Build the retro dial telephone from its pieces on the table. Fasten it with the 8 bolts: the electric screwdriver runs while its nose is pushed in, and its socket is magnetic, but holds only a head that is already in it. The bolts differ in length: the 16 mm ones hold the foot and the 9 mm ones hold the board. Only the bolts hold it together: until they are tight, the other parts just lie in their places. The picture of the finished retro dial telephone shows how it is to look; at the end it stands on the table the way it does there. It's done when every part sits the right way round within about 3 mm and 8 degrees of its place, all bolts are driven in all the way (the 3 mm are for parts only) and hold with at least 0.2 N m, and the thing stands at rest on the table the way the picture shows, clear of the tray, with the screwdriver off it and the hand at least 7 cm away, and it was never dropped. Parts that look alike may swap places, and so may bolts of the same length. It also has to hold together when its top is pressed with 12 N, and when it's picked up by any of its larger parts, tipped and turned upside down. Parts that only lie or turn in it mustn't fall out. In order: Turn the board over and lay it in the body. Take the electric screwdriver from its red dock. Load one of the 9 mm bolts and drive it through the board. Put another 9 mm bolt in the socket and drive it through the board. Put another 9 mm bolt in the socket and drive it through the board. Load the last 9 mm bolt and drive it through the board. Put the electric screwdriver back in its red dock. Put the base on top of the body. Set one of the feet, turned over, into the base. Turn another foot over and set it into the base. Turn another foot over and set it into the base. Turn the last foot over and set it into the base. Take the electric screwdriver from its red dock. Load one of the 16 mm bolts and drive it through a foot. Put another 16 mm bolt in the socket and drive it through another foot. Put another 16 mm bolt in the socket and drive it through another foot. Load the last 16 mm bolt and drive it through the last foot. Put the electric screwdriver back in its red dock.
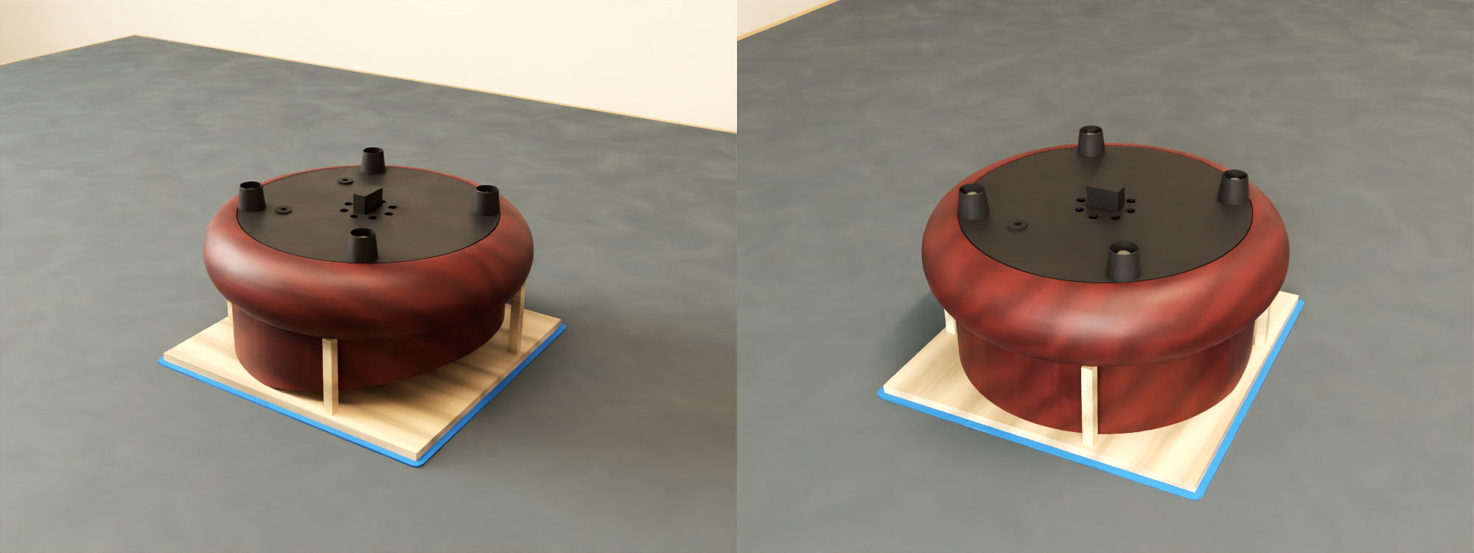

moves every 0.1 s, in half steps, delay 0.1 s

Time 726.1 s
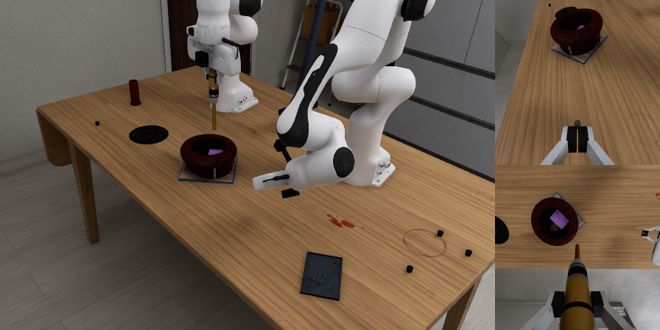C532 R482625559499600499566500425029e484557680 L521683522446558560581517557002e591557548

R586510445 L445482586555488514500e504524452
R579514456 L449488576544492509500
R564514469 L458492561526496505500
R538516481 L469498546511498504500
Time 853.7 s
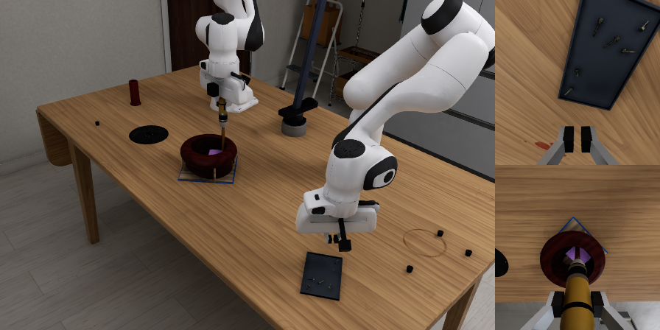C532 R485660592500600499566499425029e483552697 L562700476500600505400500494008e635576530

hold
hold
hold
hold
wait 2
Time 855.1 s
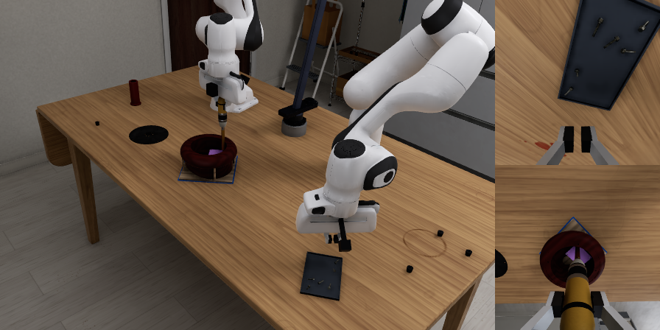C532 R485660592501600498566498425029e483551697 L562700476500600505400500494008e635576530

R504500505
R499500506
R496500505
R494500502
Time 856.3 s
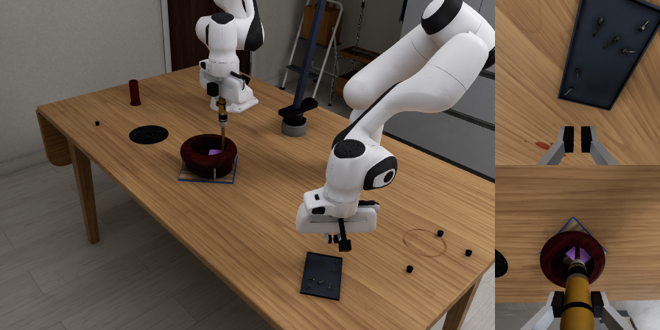C532 R485660593500600498566498425029e484551697 L562700476500600505400500494008e635576530

R496502501
hold
R498500501
hold
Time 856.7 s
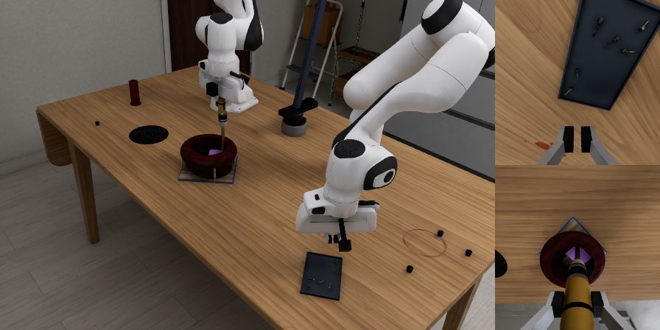C532 R485660593501600497566498425029e484551697 L562700476500600505400500494008e635576530

R500500500
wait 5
R501500502
R503502500
R502502503
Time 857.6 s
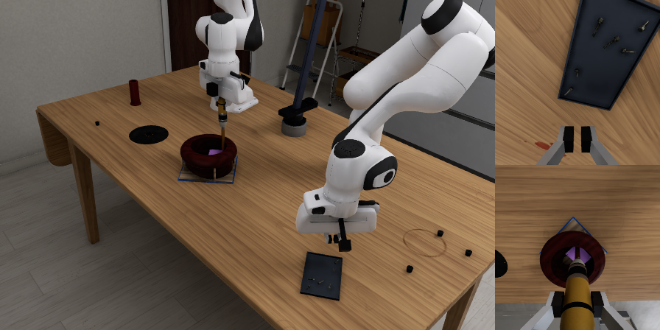C532 R485660593500600498566498425029e484551697 L562700476500600505400500494008e635576530

R499500506
R496500505
R493502500
R495502496
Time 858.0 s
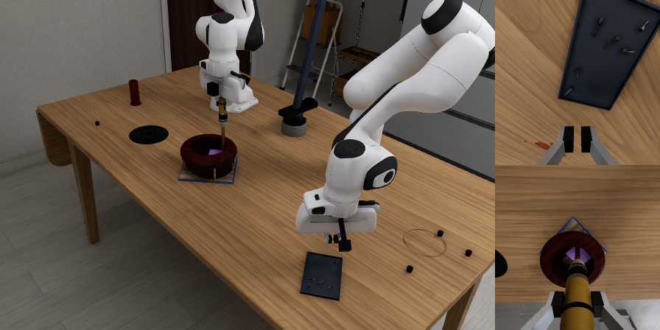C532 R485660593500600497566497425029e484551698 L562700476500600505400500494008e635576530

R498502497
R502502499
R503502500
R502500503
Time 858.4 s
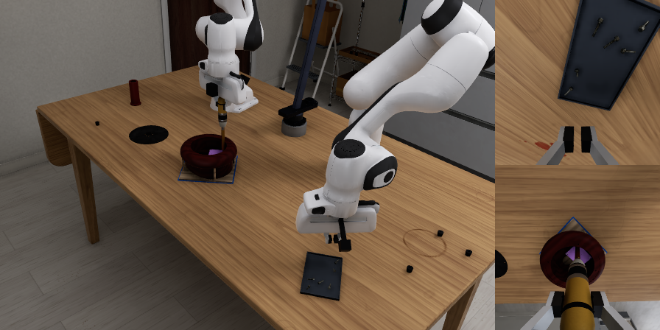C532 R485660592501600498566498425029e483551697 L562700476500600505400500494008e635576530

R501500504
R498500504
R495502504
R496502501
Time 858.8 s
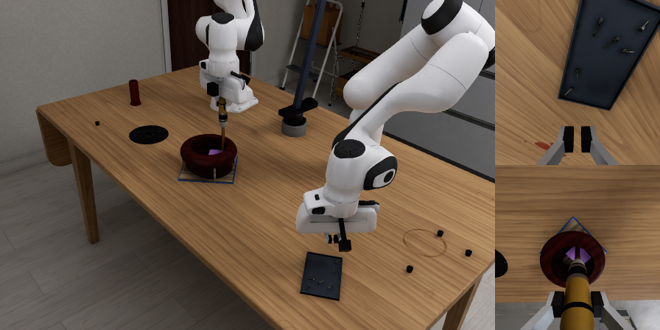C532 R485660593500600497566498425029e484551698 L562700476500600505400500494008e635576530

R496500498
R500500497
R502502499
R501500502
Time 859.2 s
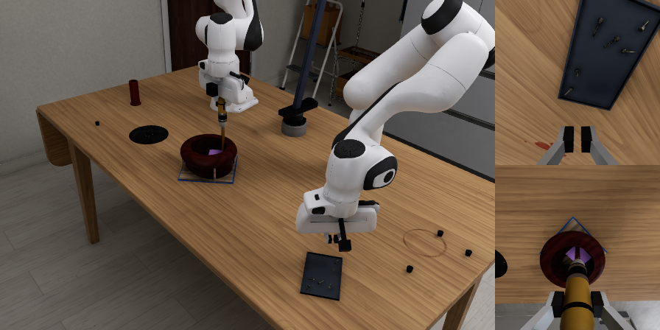C532 R485660593501600498566498425029e483551697 L562700476500600505400500494008e635576530

hold
hold
R498500501
hold
hold
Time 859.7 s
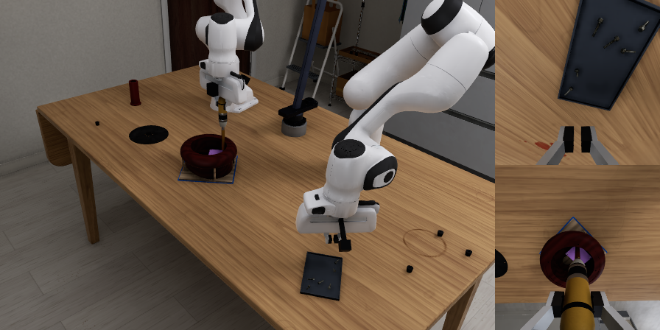C532 R485660593500600498566498425029e484551697 L562700476500600505400500494008e635576530

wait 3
R498500504
R496500505
R496500501
R498500497
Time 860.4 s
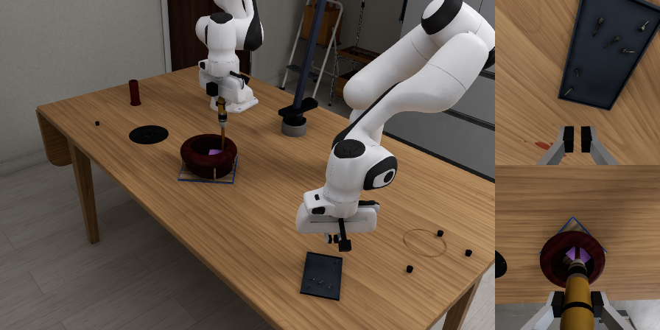C532 R485660593501600497566497425029e484551698 L562700476500600505400500494008e635576530

R500502497
R503500498
R504502502
R504502505
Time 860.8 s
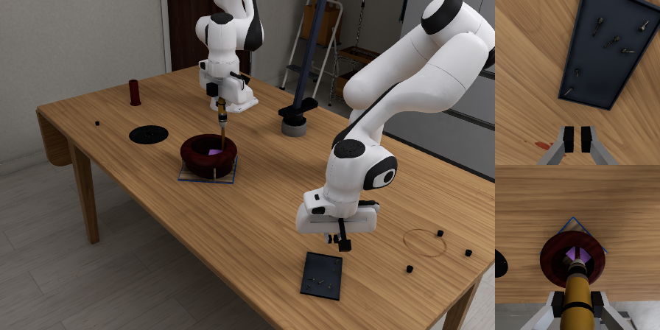C532 R485660592500600498566499425029e483551697 L562700476500600505400500494008e635576530

R499500506
R496500505
R494502502
R496502498
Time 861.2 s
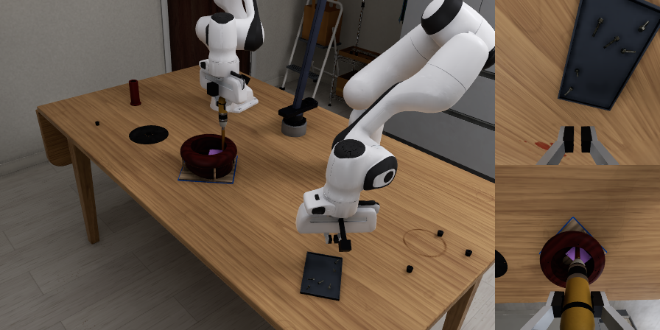C532 R485660593500600497566497425029e484551698 L562700476500600505400500494008e635576530

R498502497
R500502497
R501500502
R502500503
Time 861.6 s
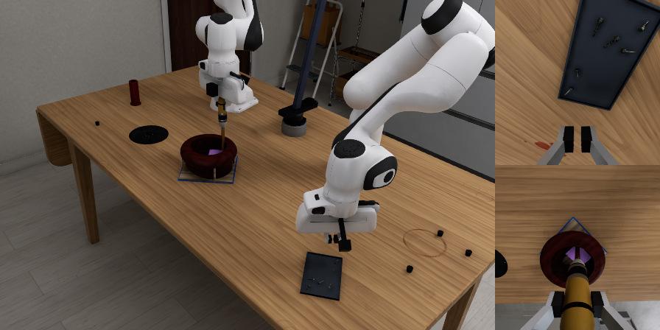C532 R485660592501600498566498425029e483551697 L562700476500600505400500494008e635576530

R501500504
hold
R498500501
R497500500
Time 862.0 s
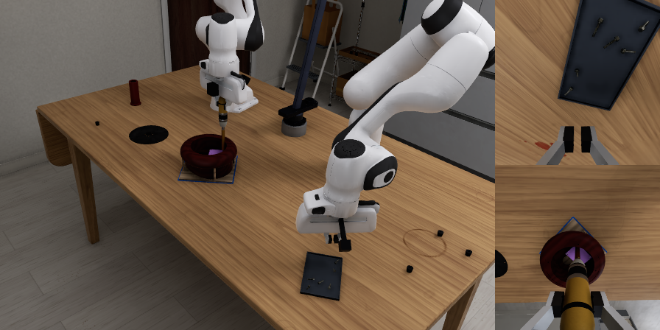C532 R485660593500600497566498425029e484551698 L562700476500600505400500494008e635576530

hold
hold
hold
hold
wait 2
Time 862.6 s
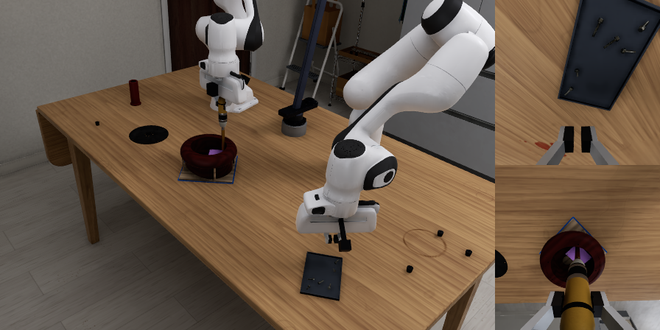C532 R485660593501600498566498425029e484551697 L562700476500600505400500494008e635576530

hold
hold
hold
hold
